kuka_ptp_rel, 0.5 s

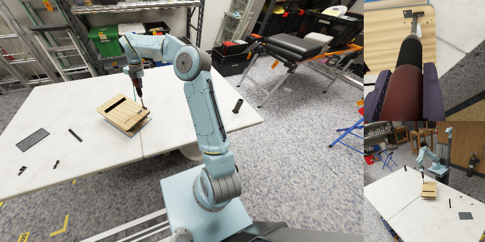R joints 5 43 44 66 -52 100 -131, 620 183 274, -9 9 -99, -73 -69 1, 34. Torso joints 451. Base. Camera 11 159 672, 59 -21 -78, -34 -94 0

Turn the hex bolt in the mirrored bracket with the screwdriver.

GRIP(23.7)
